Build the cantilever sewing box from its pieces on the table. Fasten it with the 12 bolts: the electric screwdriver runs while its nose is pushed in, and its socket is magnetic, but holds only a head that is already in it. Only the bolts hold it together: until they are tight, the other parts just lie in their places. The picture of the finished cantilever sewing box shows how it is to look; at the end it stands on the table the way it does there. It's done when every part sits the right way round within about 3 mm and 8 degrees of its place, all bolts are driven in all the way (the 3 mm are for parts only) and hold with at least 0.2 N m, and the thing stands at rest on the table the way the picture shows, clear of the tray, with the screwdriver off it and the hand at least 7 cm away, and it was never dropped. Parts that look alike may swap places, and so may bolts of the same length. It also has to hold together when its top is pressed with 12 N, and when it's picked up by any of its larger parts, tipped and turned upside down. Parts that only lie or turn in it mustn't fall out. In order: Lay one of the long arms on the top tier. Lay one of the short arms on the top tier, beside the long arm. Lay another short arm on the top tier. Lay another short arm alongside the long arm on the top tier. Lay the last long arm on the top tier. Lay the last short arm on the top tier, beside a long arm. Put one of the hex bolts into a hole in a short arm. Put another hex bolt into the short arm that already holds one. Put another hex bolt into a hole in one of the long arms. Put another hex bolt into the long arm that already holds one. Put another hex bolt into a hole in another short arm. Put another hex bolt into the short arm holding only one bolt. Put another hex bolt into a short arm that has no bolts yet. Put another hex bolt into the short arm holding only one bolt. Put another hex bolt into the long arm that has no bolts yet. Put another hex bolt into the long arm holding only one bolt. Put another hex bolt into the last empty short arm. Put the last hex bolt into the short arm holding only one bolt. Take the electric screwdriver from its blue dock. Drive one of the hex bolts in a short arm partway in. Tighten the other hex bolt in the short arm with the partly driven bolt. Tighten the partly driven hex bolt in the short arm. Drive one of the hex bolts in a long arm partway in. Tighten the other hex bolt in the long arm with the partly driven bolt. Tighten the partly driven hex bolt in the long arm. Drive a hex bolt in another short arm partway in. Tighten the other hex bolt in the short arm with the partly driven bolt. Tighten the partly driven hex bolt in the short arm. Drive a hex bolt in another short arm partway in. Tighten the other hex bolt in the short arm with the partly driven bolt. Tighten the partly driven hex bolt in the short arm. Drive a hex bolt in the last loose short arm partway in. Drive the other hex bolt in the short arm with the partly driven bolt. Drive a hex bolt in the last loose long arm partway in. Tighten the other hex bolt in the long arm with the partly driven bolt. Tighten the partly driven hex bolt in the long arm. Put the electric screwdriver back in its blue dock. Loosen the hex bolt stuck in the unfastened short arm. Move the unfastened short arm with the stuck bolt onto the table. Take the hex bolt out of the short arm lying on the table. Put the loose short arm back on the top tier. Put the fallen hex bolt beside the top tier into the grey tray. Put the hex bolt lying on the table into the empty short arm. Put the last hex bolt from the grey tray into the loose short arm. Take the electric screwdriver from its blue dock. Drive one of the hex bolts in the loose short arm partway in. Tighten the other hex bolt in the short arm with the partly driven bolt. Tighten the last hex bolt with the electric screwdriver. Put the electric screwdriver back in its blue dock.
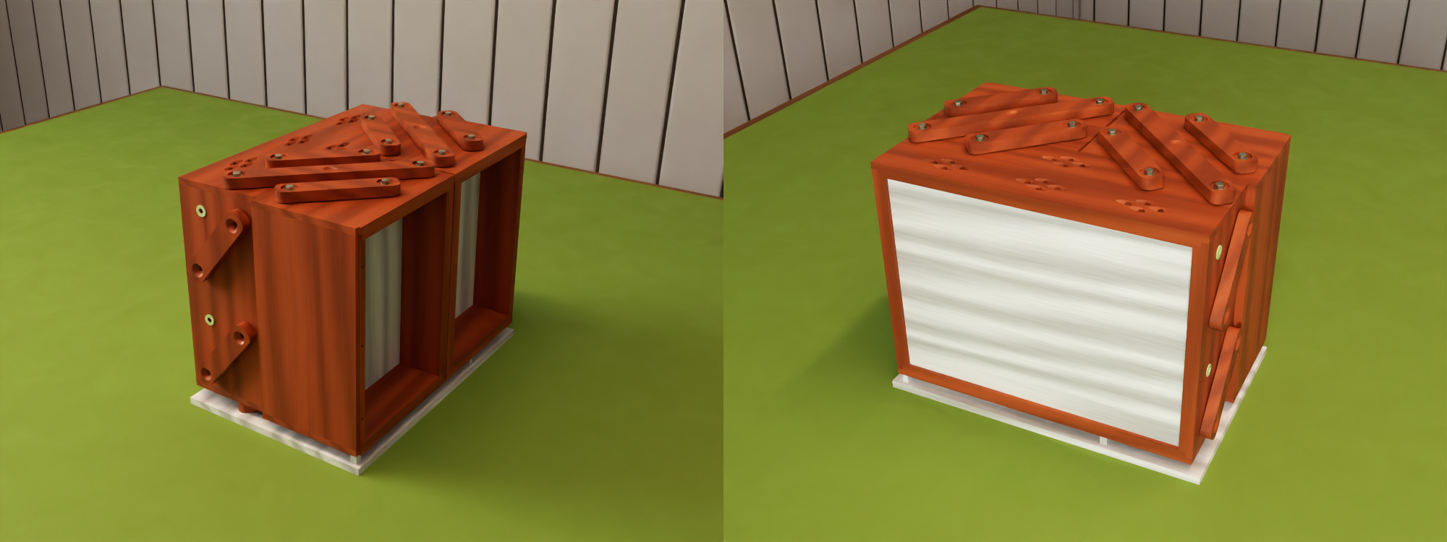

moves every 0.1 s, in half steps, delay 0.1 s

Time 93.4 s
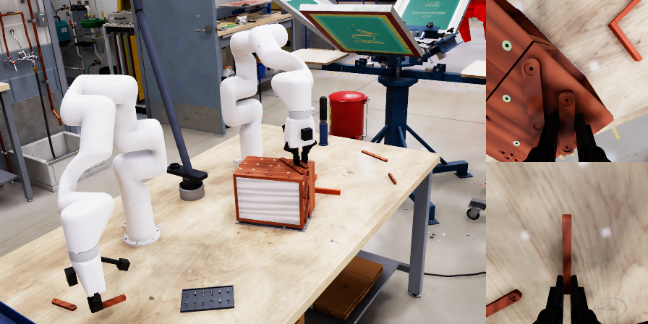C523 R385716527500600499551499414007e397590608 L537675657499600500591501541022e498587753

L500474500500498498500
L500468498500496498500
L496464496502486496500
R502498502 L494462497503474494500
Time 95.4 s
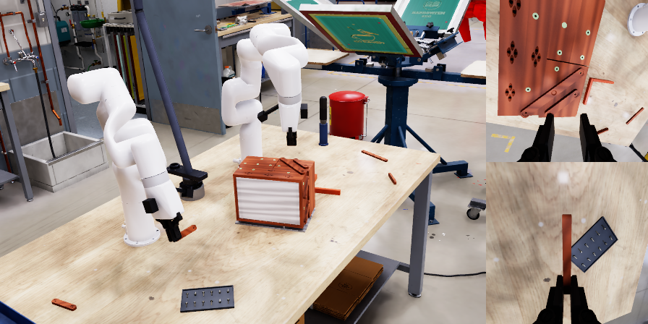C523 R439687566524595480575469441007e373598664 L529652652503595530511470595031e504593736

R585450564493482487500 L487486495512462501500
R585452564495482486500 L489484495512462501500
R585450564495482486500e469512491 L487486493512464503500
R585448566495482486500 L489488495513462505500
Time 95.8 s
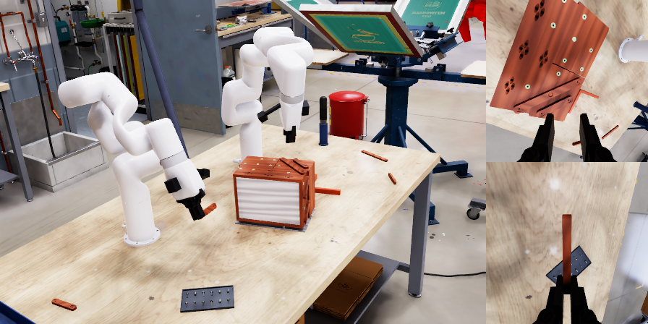C523 R456678579534591478578459452007e362604667 L526648651494593537486463592031e506597728

R579452567495482486500 L491486495511462505500
R577452569495482486500 L489484493511462505500
R575452569495482486500 L489486493511464505500
R577448571494482484500 L489486493511462507500
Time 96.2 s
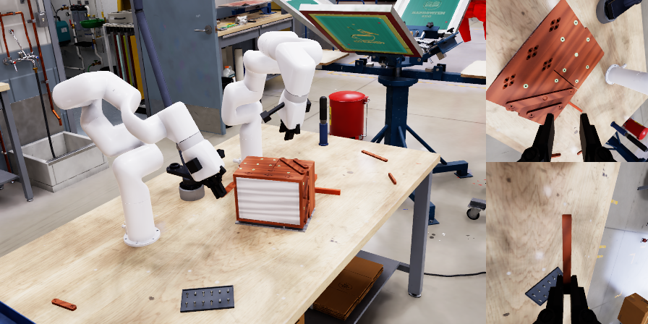C523 R472668593545587479579451464007e357606664 L524645650481590540463455582031e509603721

R573448573496482484500e498490478 L489486493511462507500
R568448576496482484500 L487488493511464509500
R562446582496480484500 L487486493509464509500
R552448585496480484500 L491484493509462509500
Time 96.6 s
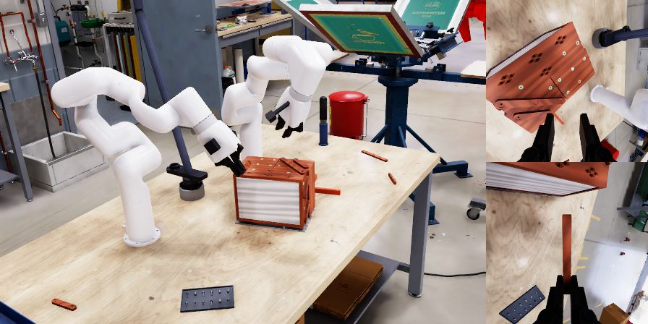C523 R487657609556581482577441476007e356604659 L522642648466585540446448566031e513608717

R545446590496480484500 L489484491507462509500
R541446589496482484500 L489488491507462509500
R548446580499484486500 L489484493505462510500
R554450561499486488500e529478489 L489484493505462512500
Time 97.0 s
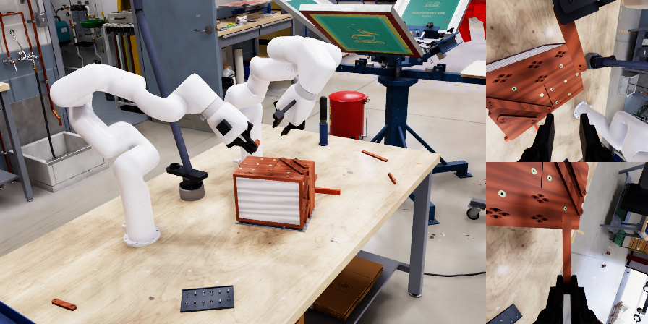C523 R497646627566574488573433488007e355603655 L520639647452581533434441547031e516608718

R549464533 L489486493505462512500
R537480510 L487486491505462512500
R520492498 L489484491503462512500
L493486493501464512500
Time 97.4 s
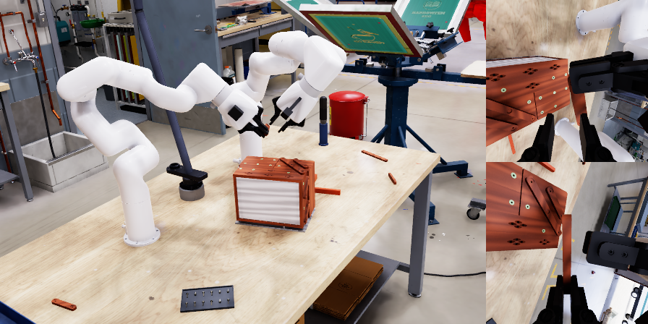C523 R506638635570571492570429493007e361599654 L517636645438576522429434525031e516603724

L493488495501472508500
R500502498 L495492494501480506500
hold
L500498500
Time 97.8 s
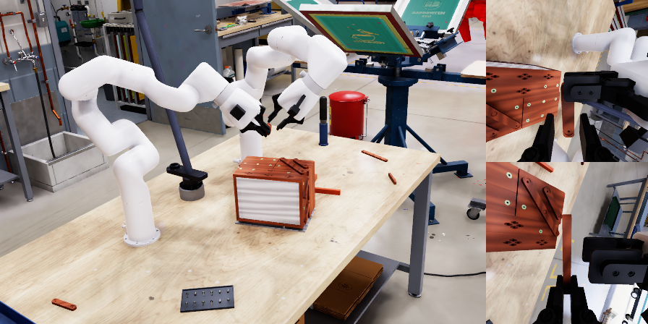C523 R507638635571570492570429493007e362598653 L515634644430571509430430510031e514599730

L498500500500498500500
hold
hold
hold
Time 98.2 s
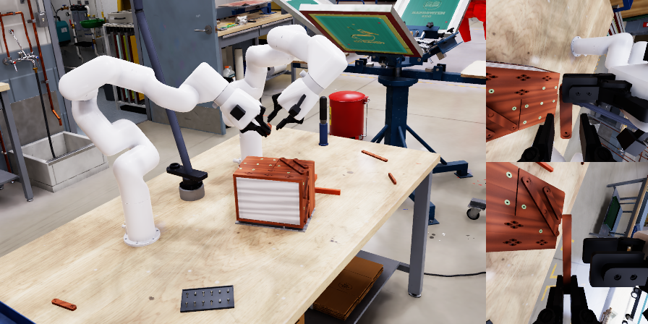C523 R507638635571570492570429493007e362598653 L515633644430571508430429508031e514598731

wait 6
L494506501
L490512503
L486514503
L488512501
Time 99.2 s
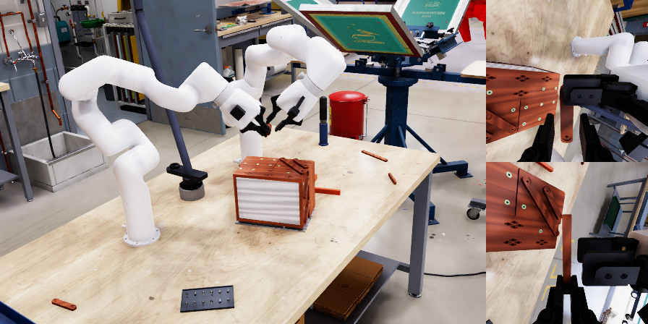C523 R507638635571570492570429493007e362598653 L514635644430571508430429508031e513597731

L488512501
L490512501500500500470
hold
hold
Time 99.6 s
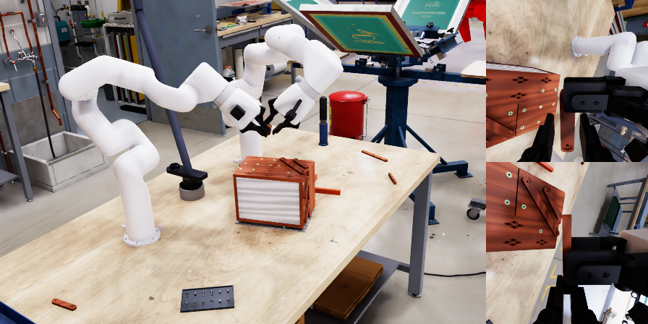C523 R507638635571570492570429493007e362598653 L512637644430571508430429508030e512596733

hold
hold
hold
hold
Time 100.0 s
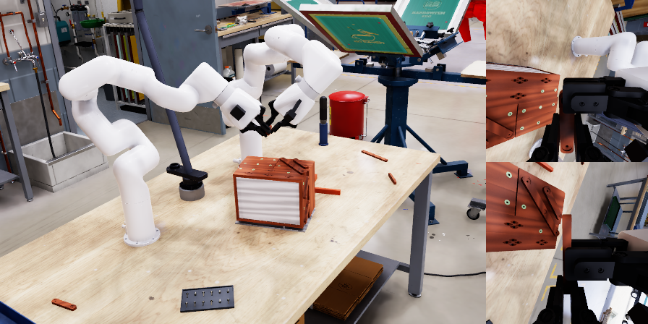C523 R507638635571570492570429493007e362598653 L512637644430571508430429508016e511596733

hold
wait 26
R500500500500500500515
R500500500500500500513
hold
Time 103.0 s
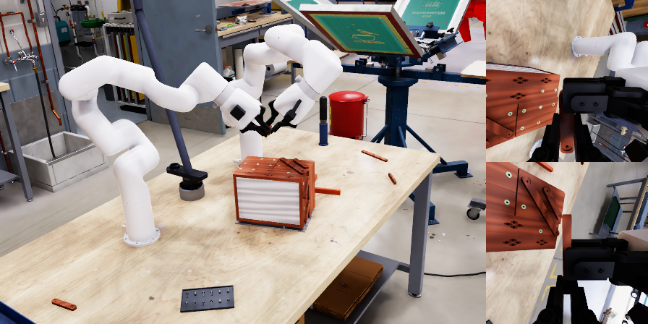C523 R507638635571570492570429493009e362598653 L512637644430571508430429508016e511596733

hold
hold
R496496500
R492492501
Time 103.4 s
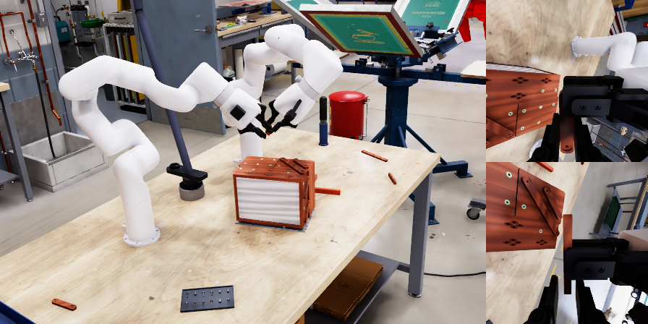C523 R507638635571570492570429493021e362598653 L512637644430571508430429508016e512596733

R484484502
R476478502
R455480490500506502500 L502498500
R431492468501518508509 L506492499
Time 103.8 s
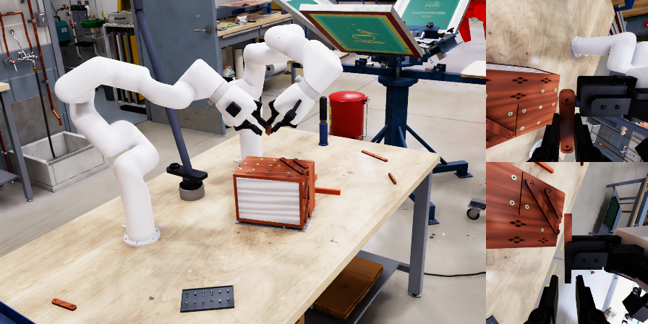C523 R503635635571570492570429492021e358600654 L512637644430571508430429508016e511596733

R413510448503528512500 L512490501500502498500
R408522441503532514500e457566550 L514490501500506496500
R407530435506534516500 L509498505499512492500
R409530434506534516500 L501510508496520484500
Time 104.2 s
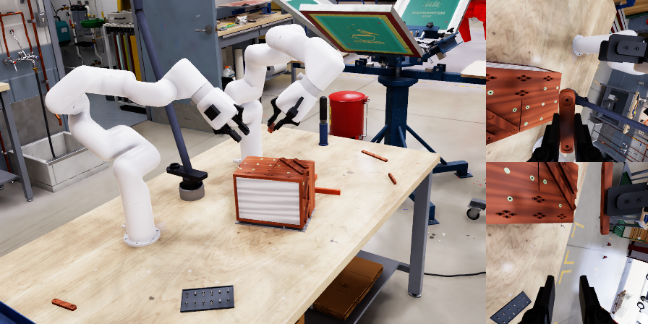C523 R486637625563575481572434478030e348612662 L514636644431572509429431510016e513597732

R407536431506536516500 L493520513496528480500
R409538432506536516500e495554551 L489526513494532476500
R409540432508538515500 L489530515492532477500
R409540430509538515500 L487530515492532475500
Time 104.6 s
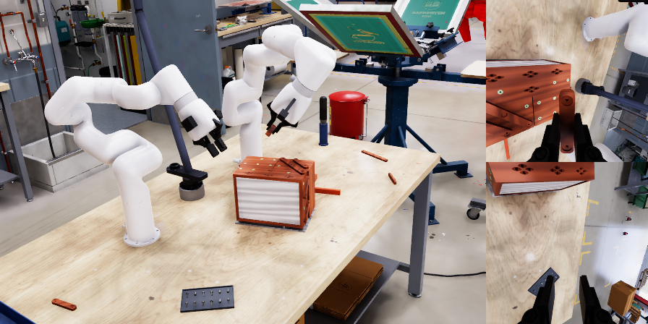C523 R468644611549582470570442458030e344623671 L513640647444581518423442527016e511597731

R411540432509538513500 L487530515490530477500
R413540432509536513500e528524543 L485530511488530477500
R411542432511538513500 L487532513488532477500
R411542436511538511500 L485532513488532477500
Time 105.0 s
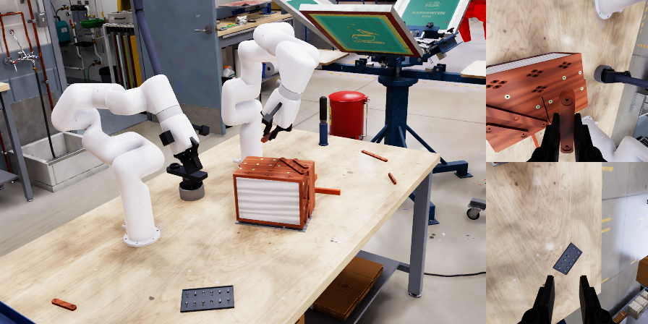C523 R450652597534587465561451437030e347631679 L510646649463590522423457547016e505594735

R412544438511538511500 L485532513484530479500
R410546438511538511500e554492537 L483532514482530482500
R412548442513536509500 L487532513482530482500
R410550444513536509500 L483534512482532482500
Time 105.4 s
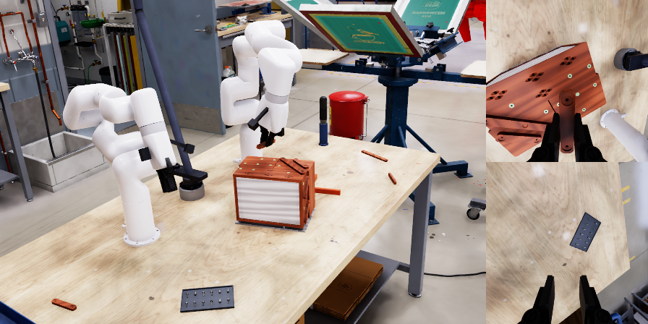C523 R432661584520592466545461420030e355631687 L507653652480596519431472567016e499590742

R408556445515538507500 L483536512480532482500
R411554448513538507500 L485540513480530484500
R409560452513538507500e576442495 L487544511479528488500
R411560454513536505500 L485548511481528490500
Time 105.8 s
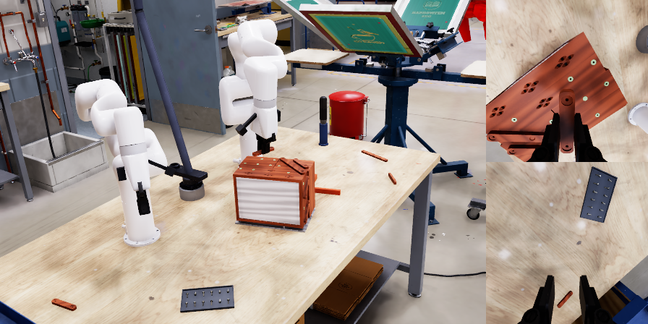C523 R413672574508596473524472407030e368623690 L504661655494599509446490583016e494587753

R412564458514538503500 L491548509485522491500
R412566462514538503500 L492540505489512495500
R415566468512536503500 L498526502
R413572472512536501500
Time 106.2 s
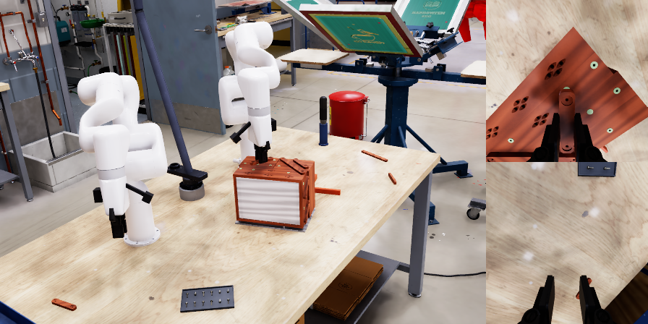C523 R395685565501598483499483402030e381608682 L503670656500600500457500590016e492587759

R415572476512536501500
R414576482512536499500
R418578488512534499500
R419580492510532497500
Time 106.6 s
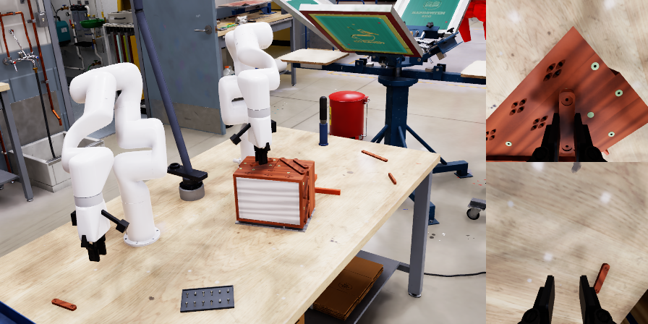C523 R378700561499600493475493404030e388594663 L502671656500600499457500590016e491587760

R429572495510528499500
R446556499506522499500
R470532499502512500500
R484516502
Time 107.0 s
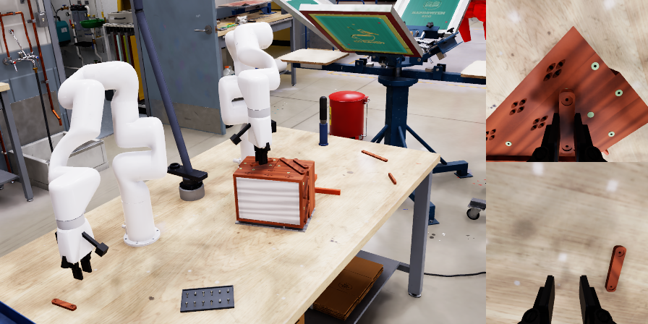C523 R366713561500600499458499409030e389587641 L502671656500600499456500590016e491587760

hold
hold
hold
hold
hold
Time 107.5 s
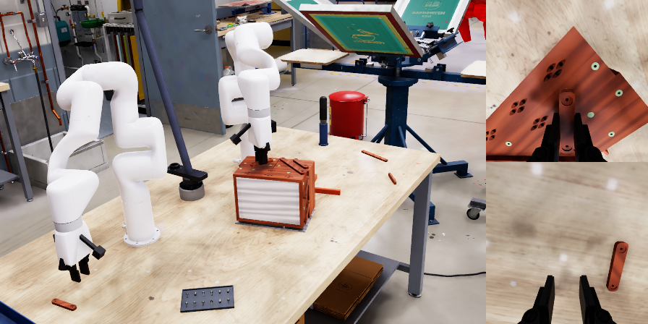C523 R365714561500600499457499410030e389587638 L502671656500600499456500590016e491587760

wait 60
R497500492 L500502500500500500508
R490502475500502500500 L502510500
R477506454 L502516498
R465514431500504500500 L502518498
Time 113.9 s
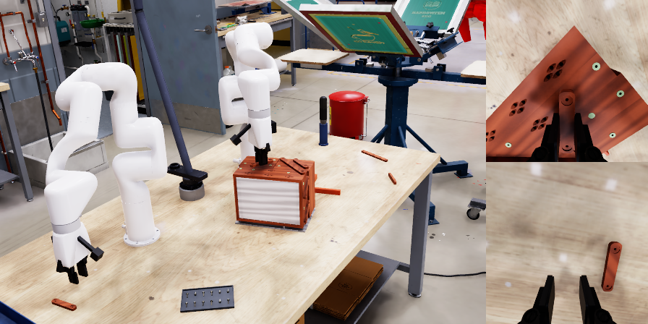C523 R363714557500600499457499410030e389587636 L503672656500600499456500590016e491587759

R461522423500506500500 L500512500
R468536435 L500508502
R480544462 L500506500
R490538483
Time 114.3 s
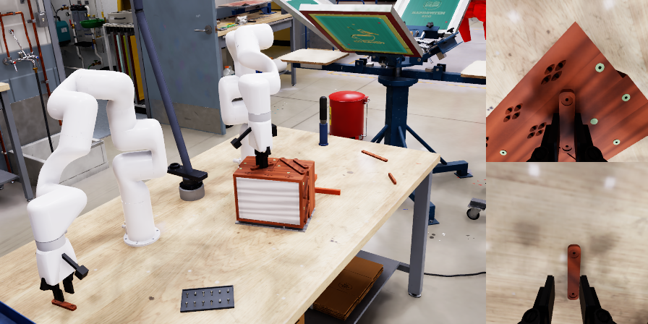C523 R356720544500600500454500411030e391588615 L503674656500600500456500590017e492587758

R495524494498502502470
R500512500
R502506502500500500500
hold
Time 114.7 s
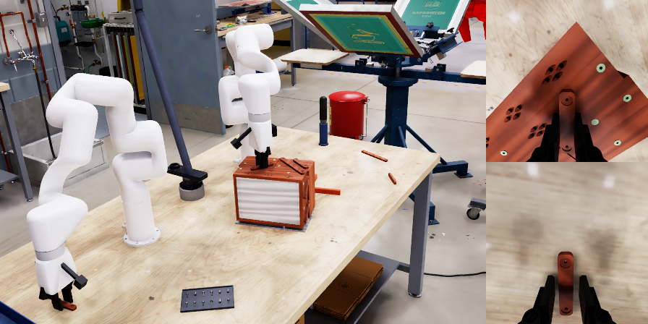C523 R356724543499600499453499412026e392591607 L503675656500600499456500590017e492587758

hold
hold
hold
hold
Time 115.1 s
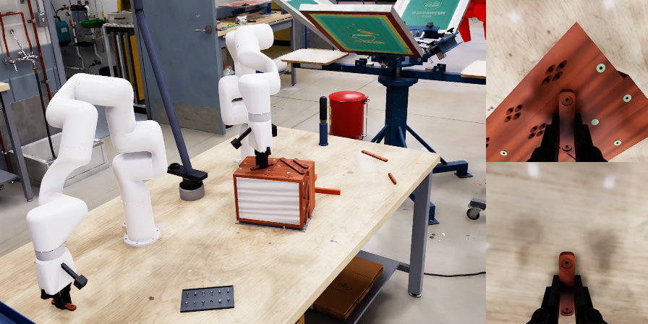C523 R356724543500600499454499411016e392591607 L503675656500600499456500590017e492587758

R500494500
R500480500
R500468500
R500462500
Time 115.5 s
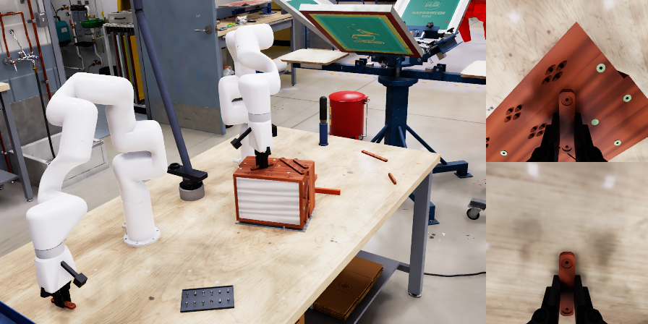C523 R356722543500600499454499411016e391590609 L503675656500600499456500590017e492587758

R500470500
R500482500
hold
hold
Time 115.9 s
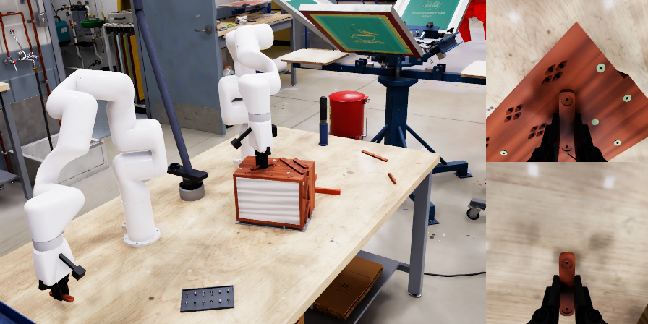C523 R356717543500600499454499411016e391588615 L503675656500600499456500590017e492587758

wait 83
R511496505500496500500 L500502500500500500515
R530488517500488500500 L500502500500500500505
R555478531500478500500 L500498500
R578470543500472500500 L500488500
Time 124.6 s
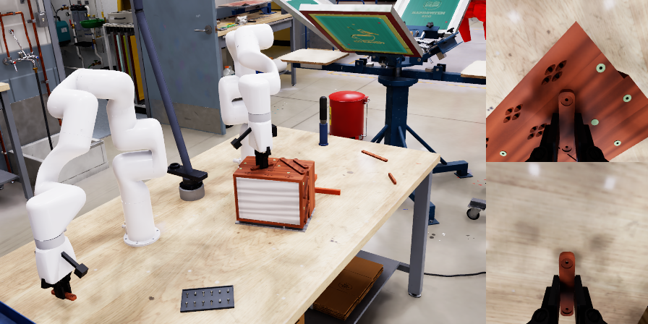C523 R358715544500600499457499410016e390588618 L503675656500600500456500590022e492587758

R591464550500466500500 L500478498
R593462551500464500500e494504609 L500470498
R595462551502464500500 L517466508500494500500e489500513
R593462551502466500500 L547466528500486500500
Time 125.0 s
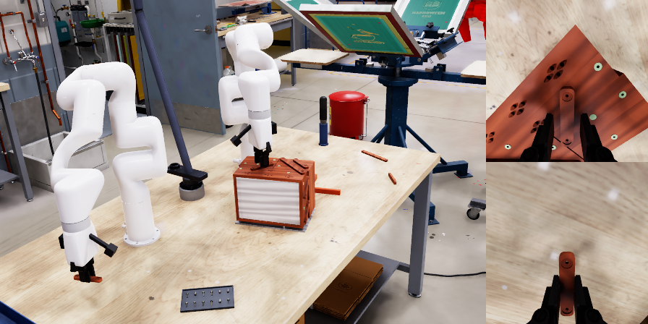C523 R376709553500600498478498402016e388587639 L503671656500600499456500590032e491587759

R596462553502464498500 L574474543500476500509
R595462551502464498500 L587486550500472500500
R599462551502464500500 L594498555502470500500
R599460551502464500500 L598502557500468500500
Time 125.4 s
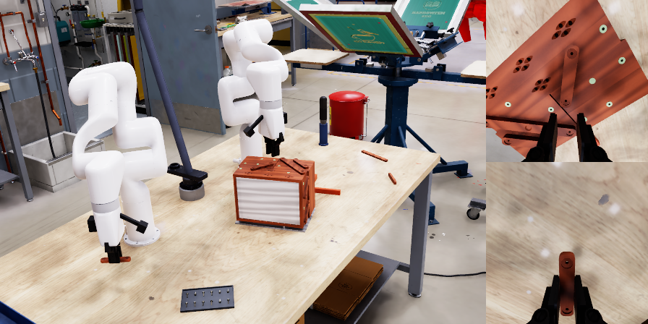C523 R395701564500600498503498400016e385593659 L515666663500600499444501583028e489586765

R597462551504464498500 L592506555500468500500
R597462549504464498500 L591506552500468500500
R601462551502464498500 L596510555502468500500
R597462551502464498500e463510495 L590512556500470500500
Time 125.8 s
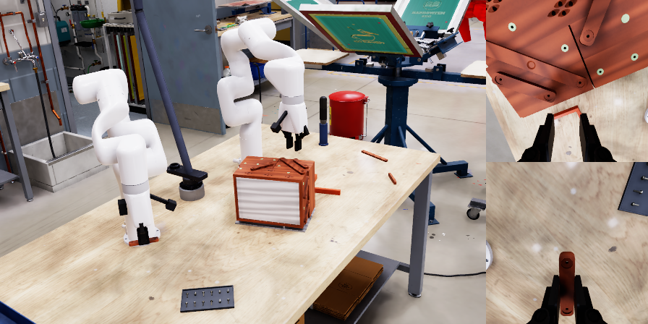C523 R415693574499600498528499404016e375600669 L535667675500600499427501568030e488587769

R598462553504464498500 L586518562500470500500
R598462553504464498500 L585522566500468498500
R598462553502464498500 L581526567502468498500
R600462555502462498500 L579530571502468500500
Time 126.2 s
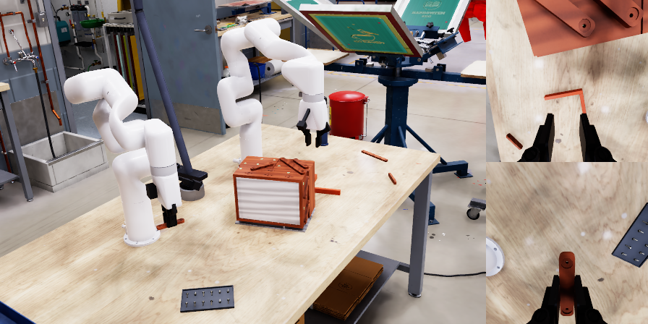C523 R434686585500600499551499414016e368601667 L553670687500600499414501551030e488587769

R598462555504462500500 L575532569500470500500
R598462557504462500500 L575534573500468500500
R600464557502462498500 L571538574500468498500
R598468557502462498500 L571536574500470498500
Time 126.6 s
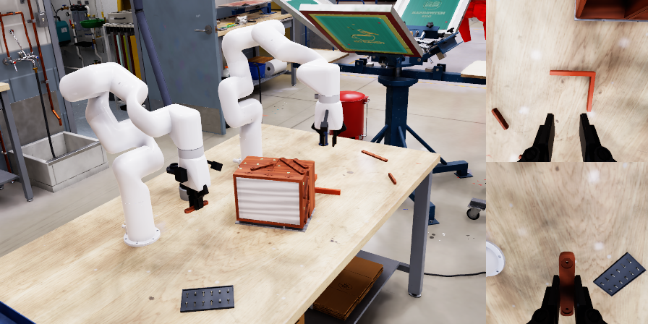C523 R454678596500600499572499430016e368597658 L568677701500600500404500530030e491586767

R596468555502462500500e543472462 L567538574500470498500
R594466555502462500500 L566542578500468500500
R594468557500460500500 L562542578500468500500
R594470555500460498500 L562542580500470500500
